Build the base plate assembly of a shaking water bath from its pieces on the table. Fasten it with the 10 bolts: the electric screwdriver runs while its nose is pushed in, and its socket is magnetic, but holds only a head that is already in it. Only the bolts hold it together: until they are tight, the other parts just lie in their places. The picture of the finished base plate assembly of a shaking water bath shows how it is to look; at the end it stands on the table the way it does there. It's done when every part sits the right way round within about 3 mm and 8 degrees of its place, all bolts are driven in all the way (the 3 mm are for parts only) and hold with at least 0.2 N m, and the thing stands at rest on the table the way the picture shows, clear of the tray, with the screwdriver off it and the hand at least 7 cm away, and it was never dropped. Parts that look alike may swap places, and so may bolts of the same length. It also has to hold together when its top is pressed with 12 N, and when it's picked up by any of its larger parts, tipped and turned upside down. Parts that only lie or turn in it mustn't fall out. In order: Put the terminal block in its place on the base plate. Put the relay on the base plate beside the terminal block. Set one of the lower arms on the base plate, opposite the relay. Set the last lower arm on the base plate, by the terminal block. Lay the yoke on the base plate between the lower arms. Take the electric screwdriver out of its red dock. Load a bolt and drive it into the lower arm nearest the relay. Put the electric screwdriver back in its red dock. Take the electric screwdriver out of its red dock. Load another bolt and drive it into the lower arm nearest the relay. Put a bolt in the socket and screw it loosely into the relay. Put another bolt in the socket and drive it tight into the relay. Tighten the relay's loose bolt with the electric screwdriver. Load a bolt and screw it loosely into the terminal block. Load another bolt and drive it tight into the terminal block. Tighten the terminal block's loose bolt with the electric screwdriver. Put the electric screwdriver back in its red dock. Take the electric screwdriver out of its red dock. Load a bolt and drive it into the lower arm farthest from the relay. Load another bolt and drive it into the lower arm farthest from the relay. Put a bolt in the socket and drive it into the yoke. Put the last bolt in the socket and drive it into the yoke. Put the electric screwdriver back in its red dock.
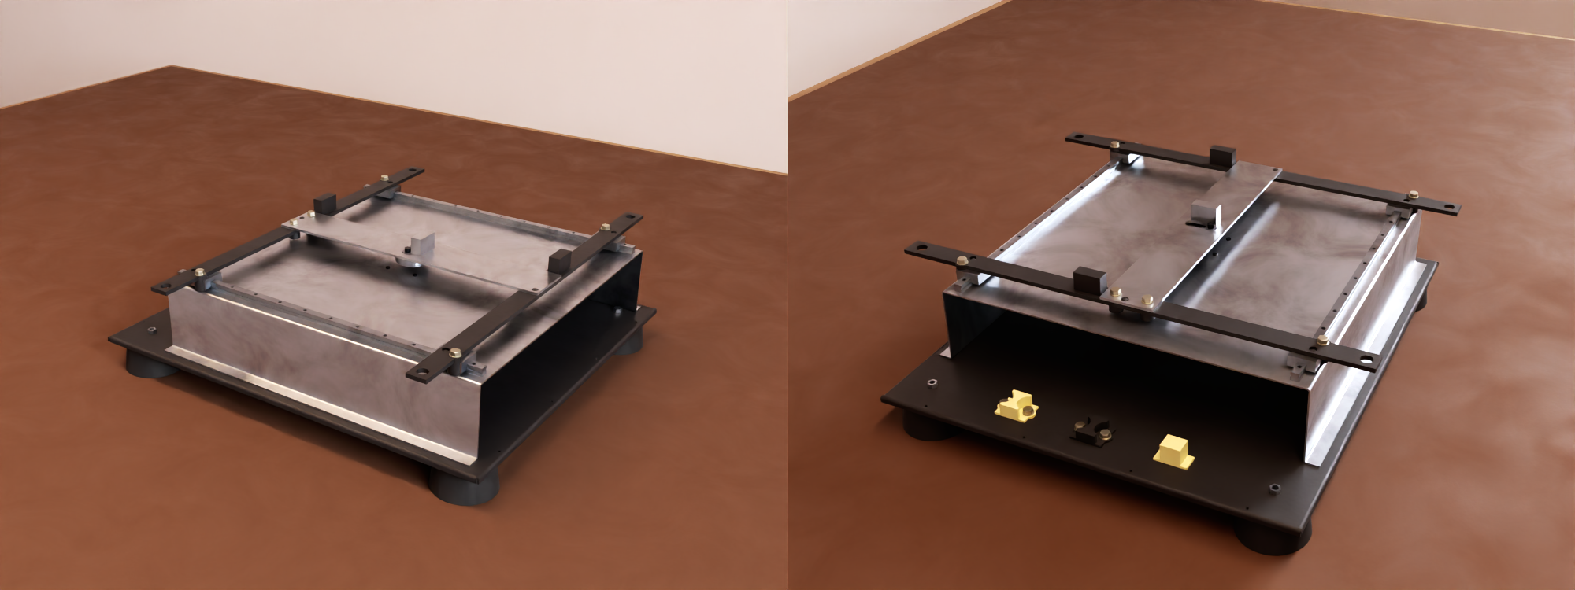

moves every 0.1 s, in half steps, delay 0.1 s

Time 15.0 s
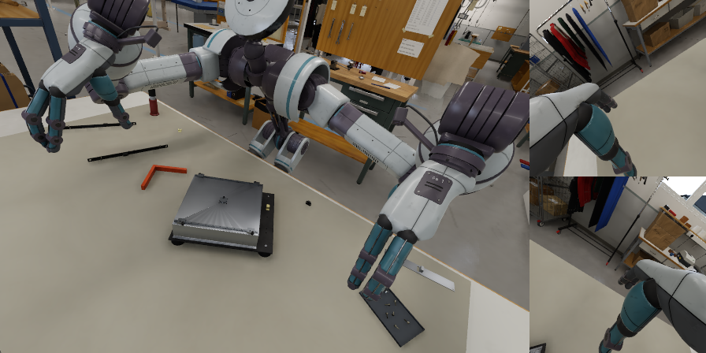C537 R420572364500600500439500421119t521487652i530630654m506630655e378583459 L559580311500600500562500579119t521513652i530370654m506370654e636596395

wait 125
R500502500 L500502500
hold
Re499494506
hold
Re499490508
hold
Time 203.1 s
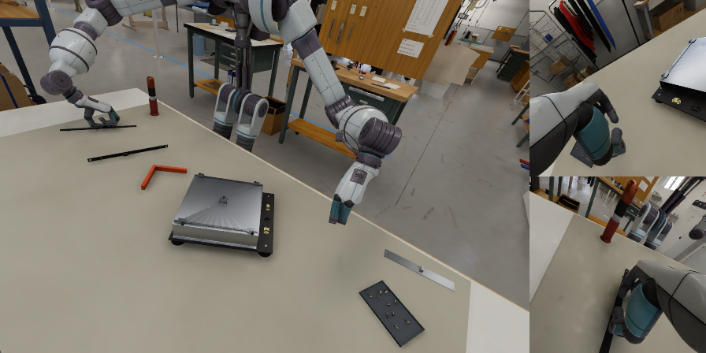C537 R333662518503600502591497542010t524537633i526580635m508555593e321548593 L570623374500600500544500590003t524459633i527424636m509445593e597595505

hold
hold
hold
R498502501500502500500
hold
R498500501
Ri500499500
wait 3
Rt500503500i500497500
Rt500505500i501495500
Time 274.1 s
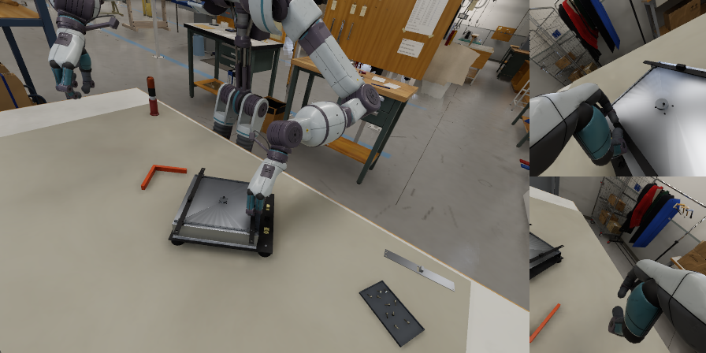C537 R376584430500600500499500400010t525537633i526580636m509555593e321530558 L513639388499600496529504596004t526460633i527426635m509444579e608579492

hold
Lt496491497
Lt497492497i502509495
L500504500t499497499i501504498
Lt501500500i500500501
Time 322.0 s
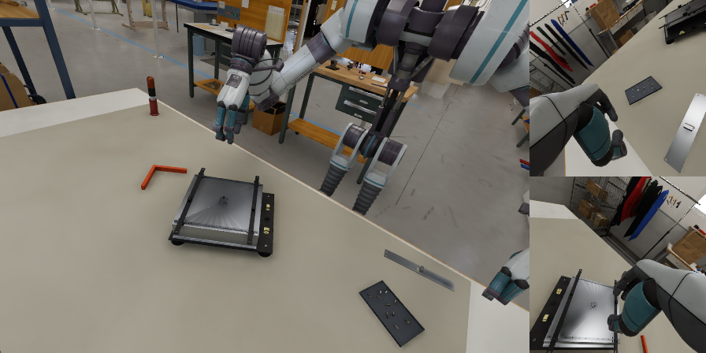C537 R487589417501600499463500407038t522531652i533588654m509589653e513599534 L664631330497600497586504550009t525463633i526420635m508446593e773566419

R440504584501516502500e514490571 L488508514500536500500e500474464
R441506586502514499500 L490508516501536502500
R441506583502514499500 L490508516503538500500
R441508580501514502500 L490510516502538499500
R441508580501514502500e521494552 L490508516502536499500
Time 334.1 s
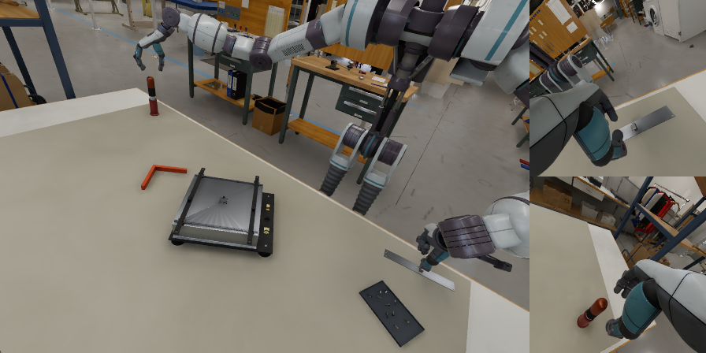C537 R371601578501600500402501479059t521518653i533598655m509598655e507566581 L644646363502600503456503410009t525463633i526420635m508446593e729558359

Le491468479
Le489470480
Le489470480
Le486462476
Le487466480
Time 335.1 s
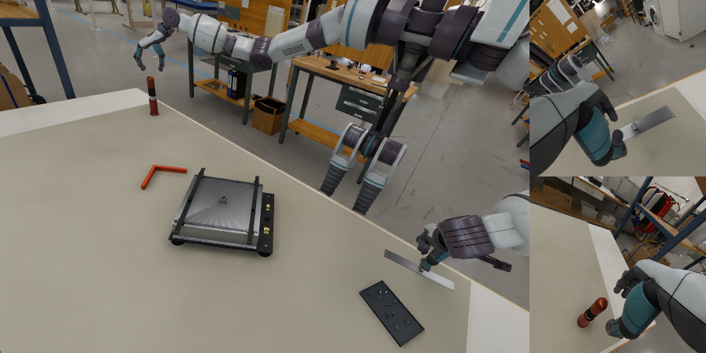C537 R371601578501600500402501479059t521518653i533598655m509598655e507567581 L644647363502600503456503410009t525463633i526420635m508446593e723542349

hold
hold
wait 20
L503504500
L508514501
L517528502
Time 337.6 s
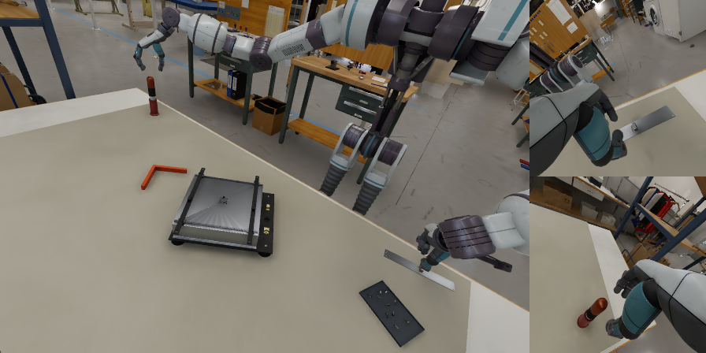C537 R371601578501600500402501479059t521518653i533598655m509598655e507567581 L644647363501600503456503410009t525463633i526420635m508446593e723540348

L527540501
L530546502
L521542501
L507534499
L502524499
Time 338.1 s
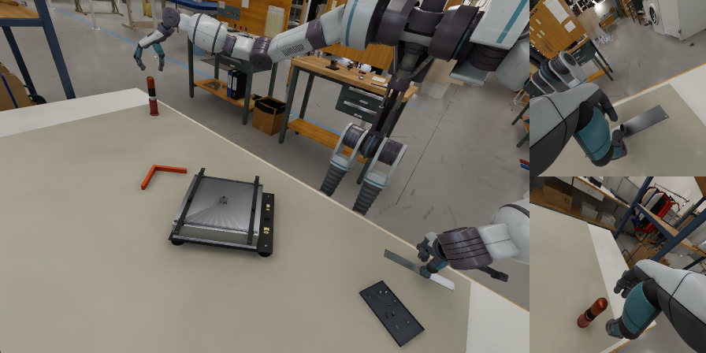C537 R371601578501600500402501479059t521518653i533598655m509598655e507567581 L650657363501600503457503410009t525463633i526420635m508446593e724543350

L500514500
L500510500
L500508500
L500506500
L500504500
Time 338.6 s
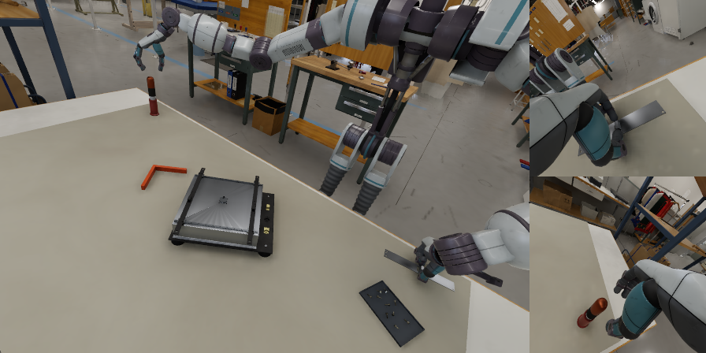C537 R371601578501600500402501479059t521518653i533598655m509598655e507567581 L650661363502600503457503410009t525463633i526420635m508446593e723545350

Le496496495
hold
hold
Lt499501500
Li500501500
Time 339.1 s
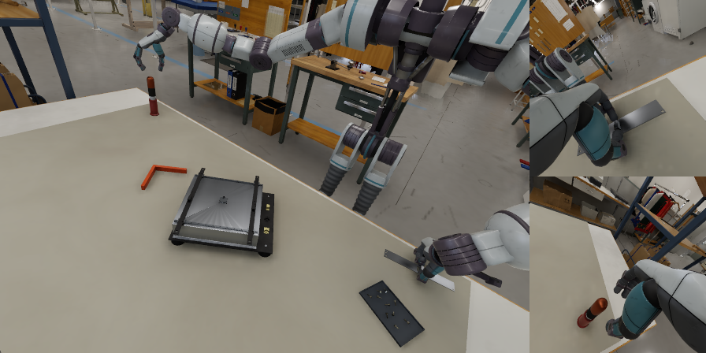C537 R371601578501600500402501479059t521518653i533598655m509598655e507567581 L650662363501600503457503410009t524463633i526420635m508446593e723545349

L500502500
L501504502
Li499500500
L500504500
Lt500499500
Lt501499500
hold
Li499499501
L500502500
L500500500t500500501
Lt500501501
L500500500i499499501
Lt500501500i499499501
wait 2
Lt500499500i500501501
Lt500495500i501505500
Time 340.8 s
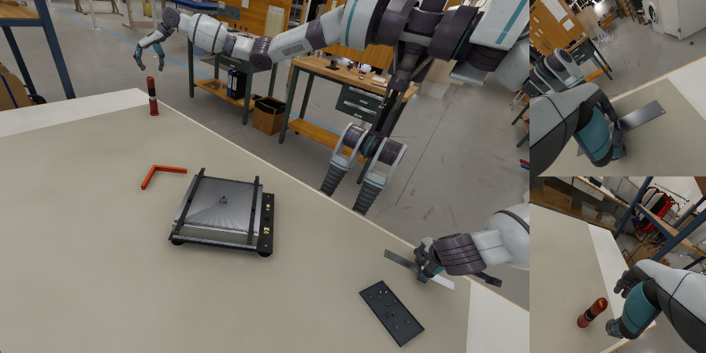C537 R371601578501600500402501479059t521518653i533598655m509598655e507567581 L650662363502600503456503410010t524463633i526420635m508446593e723545349

hold
Li501506500
Lt500502500i500501500
Lt500498498i500504498m500500498
Lt501493496i501508496m501500496
Lt501488494i502511494
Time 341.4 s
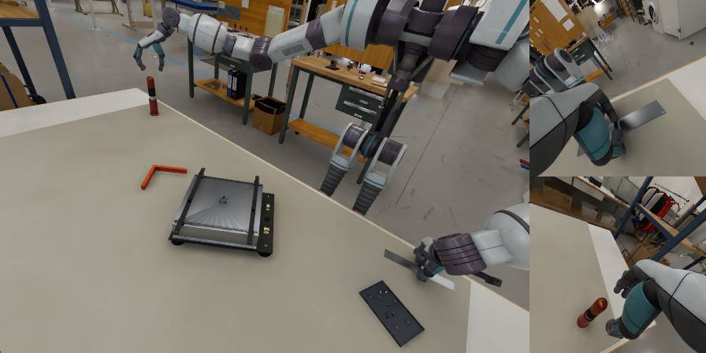C537 R371601578501600500402501479059t521518653i533598655m509598655e507567581 L650662363502600503457503410004t524460633i527425635m508446592e723545349

Lt501489495i502510495m500500496
Lt501488496i502511495m500500496
Lm500500496
Lm500500496
R500500500 Lm500500496
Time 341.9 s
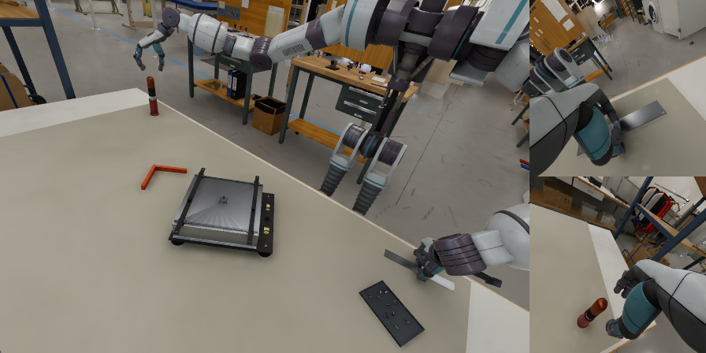C537 R371601578501600500402501479059t521518653i533598655m509598655e507567581 L650662363501600503457503410002t524459632i527426635m509446586e723545349

Lm500500496
Lm500500496
Lm500499497
hold
Lm500498499
Lm500499499
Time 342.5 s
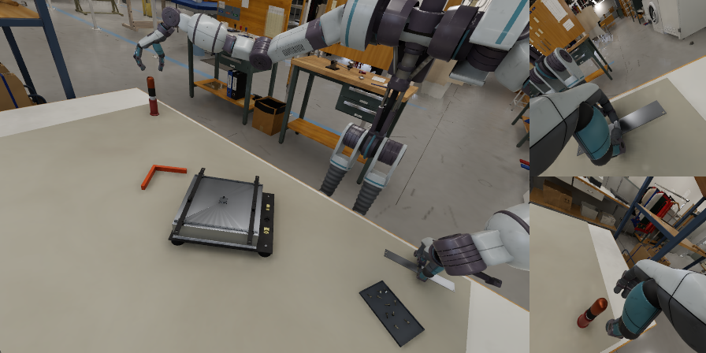C537 R371601578501600500402501479059t521518653i533598655m509598655e507567581 L650662363501600503457503410003t524459633i527426635m509444579e723545349

hold
Lt502489495
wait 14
L500494500
L500482500
L497464500500498500500
L491446502500494500500
L481440505500486500500
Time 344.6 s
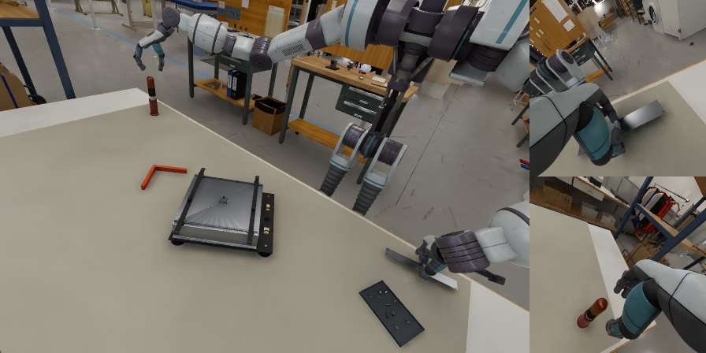C537 R371601578501600500402501479059t521518653i533598655m509598655e507567581 L650658363501600503457503410003t524459632i527426635m509444579e724543349

L463448509500476500500
L449462510500468500500
L441468509501464502500e491494495
L441472509503462500500
L442474511501462502500
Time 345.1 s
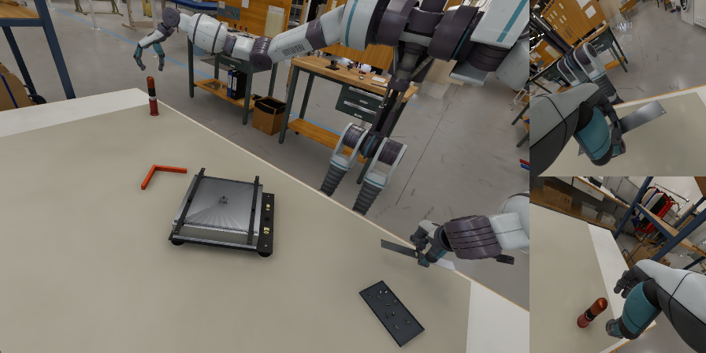C537 R371601578501600500402501479059t521518653i533598655m509598655e507567581 L639645366501600502479503402003t524459632i527426635m509444579e725540349

L446478513501464502500
L445476511501464502500
L442478511501464502500
L442480511500464503500
L443482512500462503500e496496498
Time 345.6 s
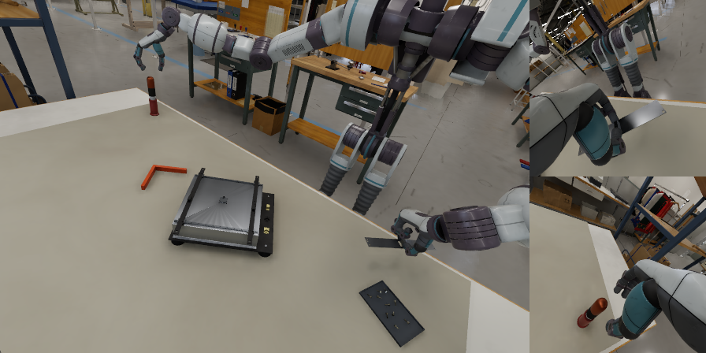C537 R371601578501600500402501479059t521518653i533598655m509598655e507567581 L624638369500600503514503401003t524459632i527426635m509444579e723540348

L443482512500462503500
L442482511500464503500
L443486512501464502500
L442486514501464502500
L442488514500464503500
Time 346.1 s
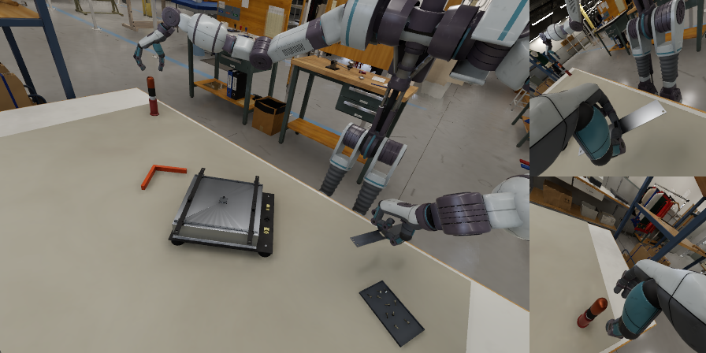C537 R371601578501600500402501479059t521518653i533598655m509598655e507566581 L608633372499600503547503412003t524459632i527426635m509444579e721541347

L443488512500462503500
L443488512500462503500t502489496e485500491
L443488512500464503500
L442490514500464503500
L441488509498462501500
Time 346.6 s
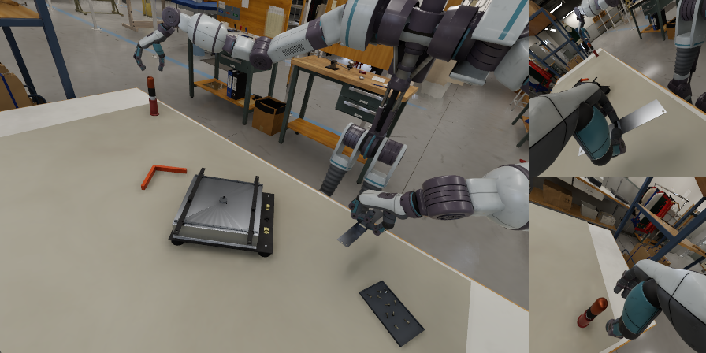C537 R371602578501600500402501479059t521518653i533598655m509598655e507567581 L592630376498600503574503433003t524459633i527426635m509444579e716542345

L442490511498464501500
L443492512498464504500
L443492512498462504500
L442490514500464503500
L443490512498464501500
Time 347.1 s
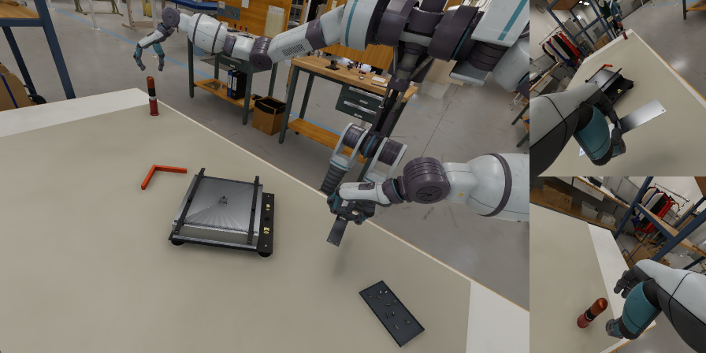C537 R371601578501600500402501479059t521518653i533598655m509598655e507567581 L576628379497600501593503463003t524459633i527426635m509444579e708546344

L443490512498462501500
L443492512498462501500
L443492512498464501500
L442492514497464503500e446546513
L442492514497464503500
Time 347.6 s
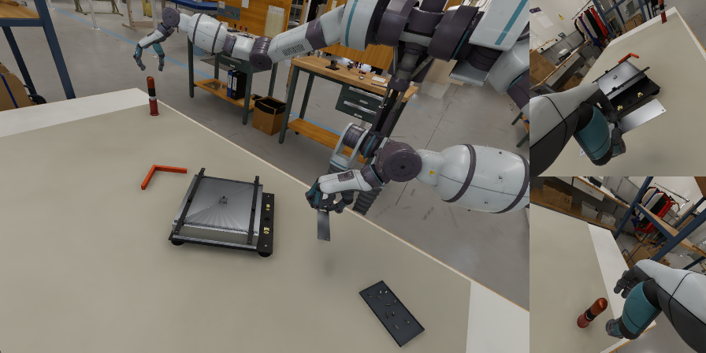C537 R371601578501600500402501479059t521518653i533598655m509598655e507567581 L561625382497600501600503496003t524459633i527426635m509444579e697558345

L440492512498464501500
L443496512497462500500
L443492512497462500500
L443492512498464501500
L442494511497464500500
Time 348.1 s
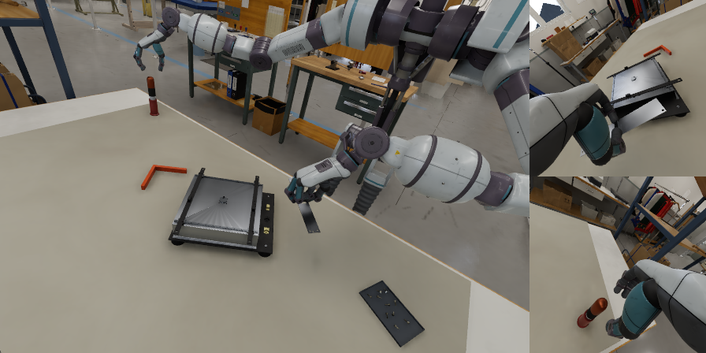C537 R371601578501600500402501479059t521518653i533598655m509598655e507566581 L545623385497600500595503531003t524459633i527426635m509444579e680571350

L442496511497464500500e415536525
L440496512497464500500
L439496513497462500500
L439498513497462500500
L442500514497464500500e410524539
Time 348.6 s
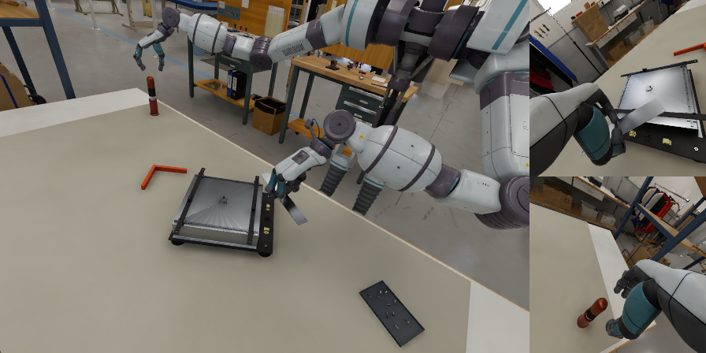C537 R371601578501600500402501479059t521518653i533598655m509598655e507567581 L529622388497600499579503561003t524459633i527426635m509444579e658581358

L440500512497464500500
L439500513497464500500
L442502514497464500500
L442504514497462500500e412510550
L442508514497462500500
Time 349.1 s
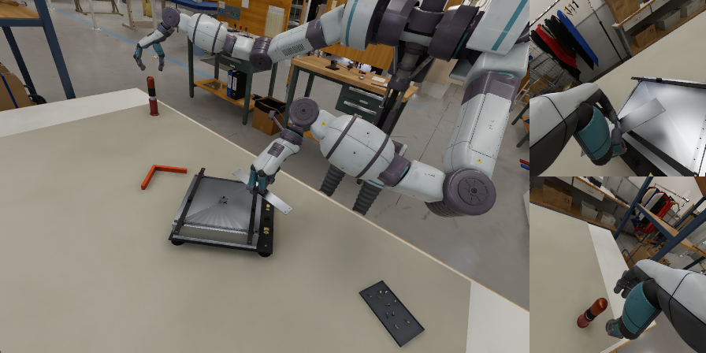C537 R371601578501600500402501479059t521518653i533598655m509598655e507567581 L513622392498600498554503584003t524459633i527426635m509444579e634587370

L440510512497464500500
L440508512497464500500
L440508512497464500500
L442510514497464500500e416476549
L444514514497464500500e418458535
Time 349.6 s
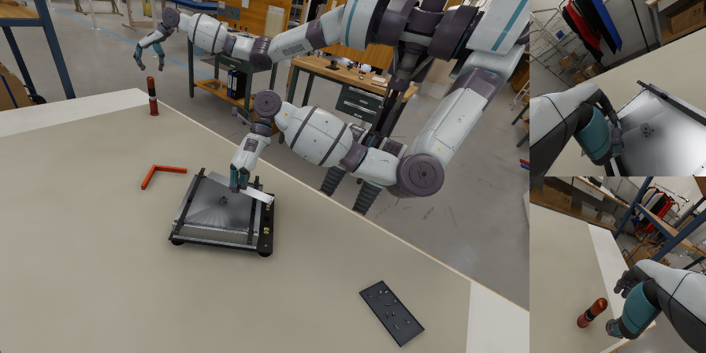C537 R371601578501600500402501479059t521518653i533598655m509598655e507567581 L497624395499600497521503598003t524459633i527426635m509444579e612588386

L451520509498468501500e427456530
L462530507500476500500e446466525
L480530501500488500500e469476507
L494524499e489484493
L502512499
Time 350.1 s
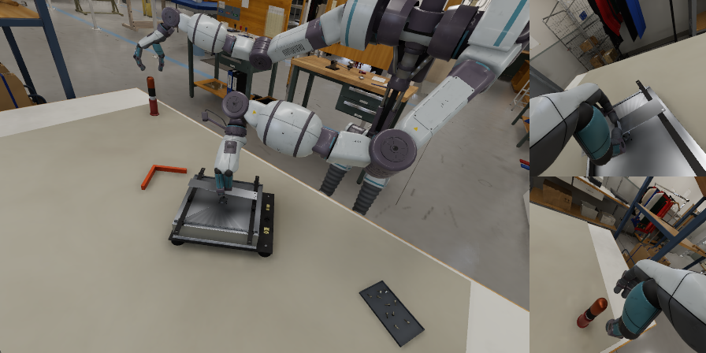C537 R371602578501600500402501479059t521518653i533598655m509598655e507567581 L486631397501600496497504600003t524459633i527427635m509444579e595578393

hold
L500500500
hold
hold
hold
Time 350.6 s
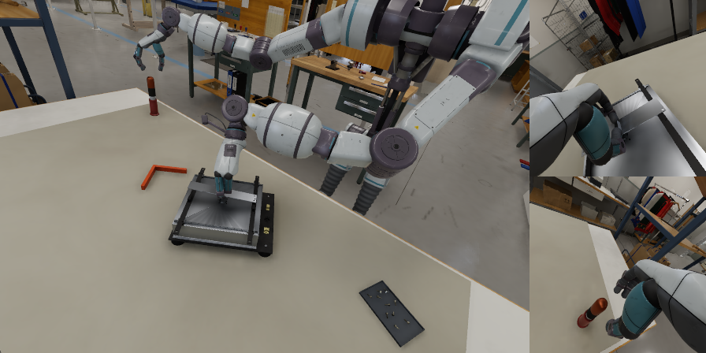C537 R371601578501600500402501479059t521518653i533598655m509598655e507567581 L486632397500600496497504600003t524459633i527427635m509444579e595577392

hold
hold
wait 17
L501506504e497496497
L501512507e498494494
L502516506e498492494
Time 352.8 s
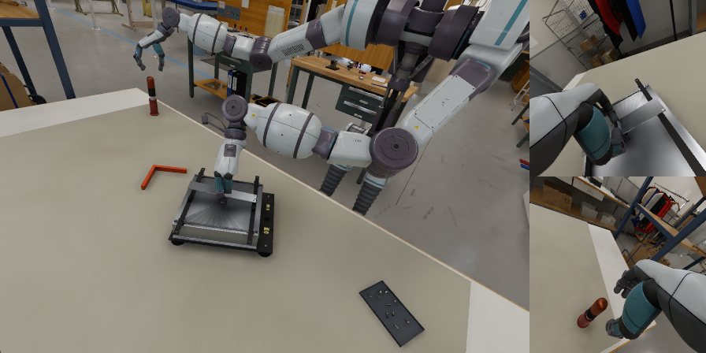C537 R371601578501600500402501479059t521518653i533598655m509598655e507567581 L486633397500600496497504600003t524459633i527427635m509444579e595577392

L503516503
L501512502e498490494
L501512504e495488491
L498508501e495486491
L500508500e497486493
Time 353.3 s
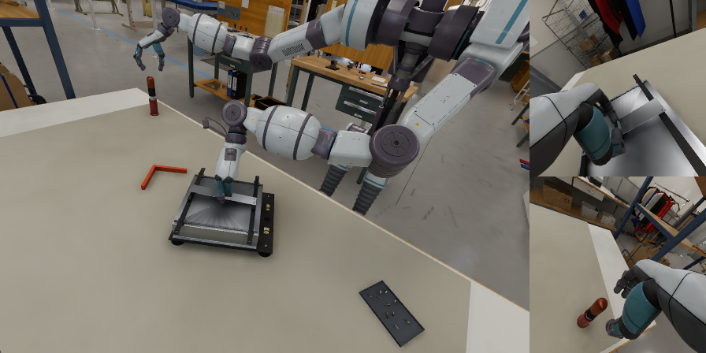C537 R371601578501600500402501479059t521518653i533598655m509598655e507567581 L486637398500600496497504600003t524459633i527427635m509444579e594575391

L500504500
L498504501e497488493
L500506503
hold
hold
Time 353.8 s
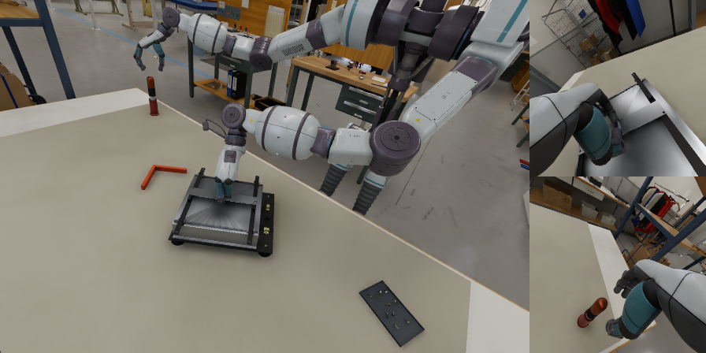C537 R371601578501600500402501479059t521518653i533598655m509598655e507567581 L486639398500600496497504600003t524459633i527426635m509444579e593572389

hold
hold
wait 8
Lt502490496
L500500497t502492497i502509496
L502502496500498500500t501493497i501508496
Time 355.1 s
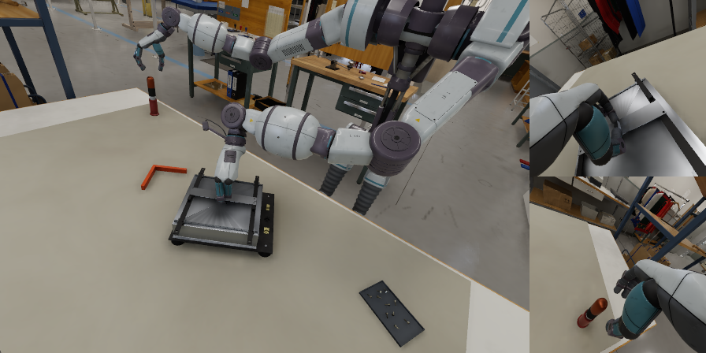C537 R371601578501600500402501479059t521518653i533598655m509598655e507567581 L486639398500600496497504600003t524459633i527426635m509444579e593572389

L502504496t501494498i501507497
L500504497t501495498
L499506496i501506497
hold
L497506497t501495499i501505498
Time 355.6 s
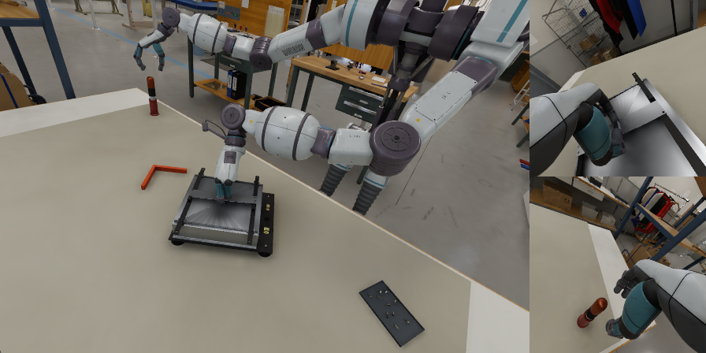C537 R371601578501600500402501479059t521518653i533598655m509598655e507567581 L486639398500600496496504600004t525460633i527427634m509444579e593572389

hold
hold
L502506496500498500500
L503506497
L505506496500498500500t500495499
L505504496500498500500
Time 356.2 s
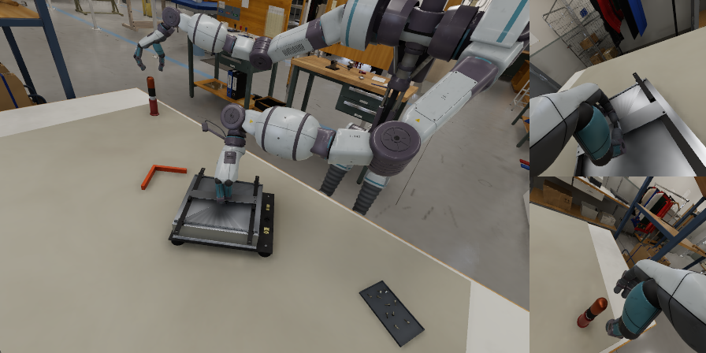C537 R371601578501600500402501479059t521518653i533598655m509598655e507567581 L486639398500600496495504600004t525460633i527427634m509444579e593572389

L505504496
L502506496
Li501504498
L496502498500502500500
hold
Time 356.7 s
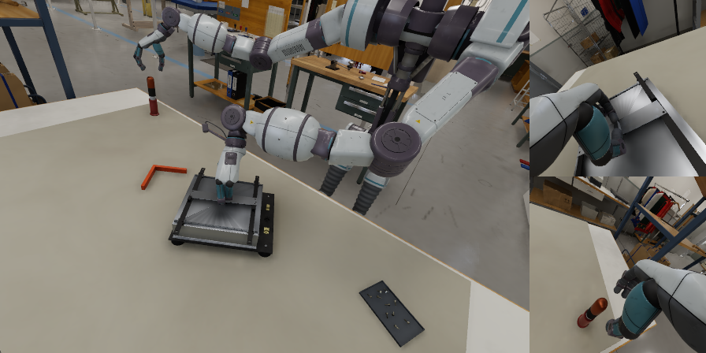C537 R371601578501600500402501479059t521518653i533598655m509598655e507567581 L487639397500600496494504600004t524460633i527427635m509444579e594573389

L496502498500502500500
L496502498500504500500
hold
Lt501495498
L502502499
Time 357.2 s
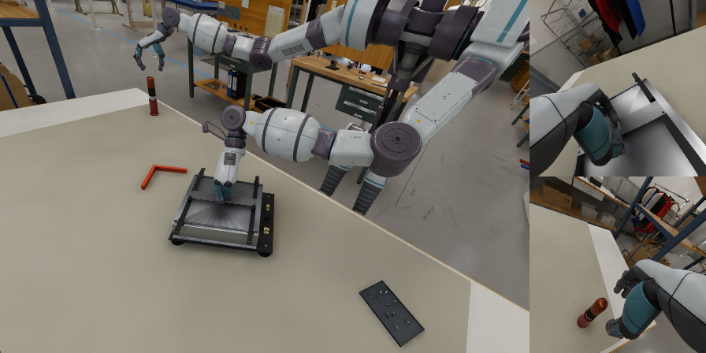C537 R371601578501600500402501479059t521518653i533598655m509598655e507567581 L486640397500600496497504600004t524460633i527426635m509444579e594572389

hold
L503500497
L504500499500498500500
hold
L503500500500498500500
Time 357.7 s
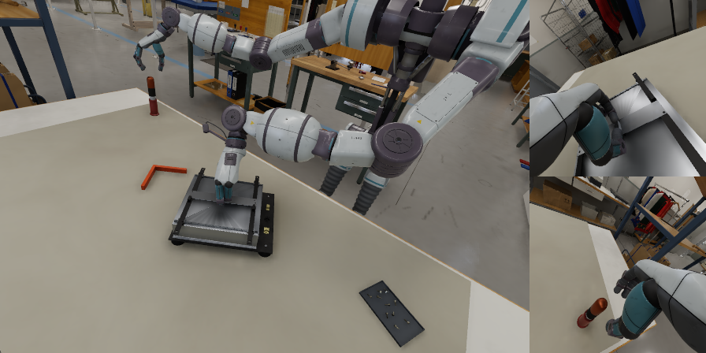C537 R371601578501600500402501479059t521518653i533598655m509598655e507567581 L487640396500600496496504600004t525460633i527426635m509444579e594573388

L501500502500496500500
L498502501
L497502503e493494503
L497500503
L497500503
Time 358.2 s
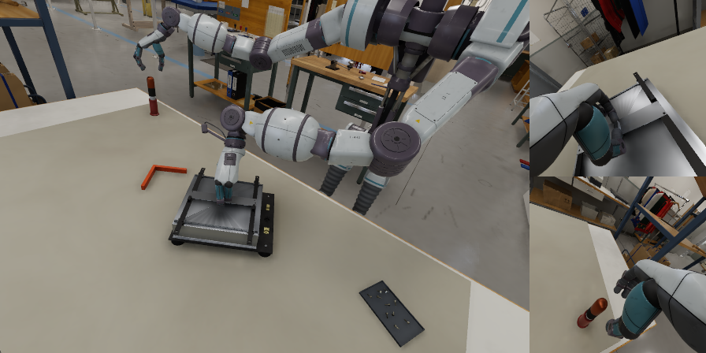C537 R371601578501600500402501479059t521518653i533598655m509598655e507567581 L487640397500600496494504600004t524460633i527426635m509444579e593572389

hold
L500502503500502500500
L501502502
L503500503500504500500i500505498
L504500502
